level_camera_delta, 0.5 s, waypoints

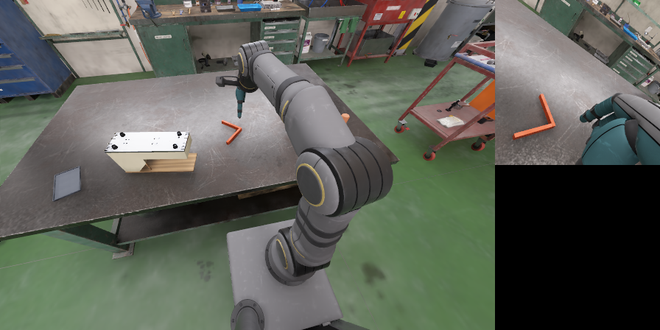R -28 346 510, -15 99 -4, -2 4 100, 60, tips 12 -10 103, 13 89 104, 5 36 62. Base. Camera 1389, 0 80 59, 100 0 0

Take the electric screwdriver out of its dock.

R531550492466543533501t501500500i500500500m500500500 B500500500
